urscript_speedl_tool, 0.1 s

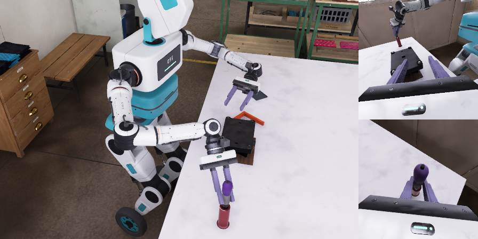R 161 978 816, 20 70 -68, -96 0 -28, 29. L 258 973 1386, -51 28 -81, -85 0 53, 70. Base. Camera 1883, 0 61 79, 100 0 0

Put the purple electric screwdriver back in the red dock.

speedl(in_tool([-0.037, -0.005, 0.039, 0.00, 0.00, 0.00]), a=5) # right
rq_move(254) # right
speedl(in_tool([0.000, 0.000, 0.000, 0.00, 0.00, 0.00]), a=5) # left
rq_move(116) # left
set_base([0.000, 0.000, 0.00])
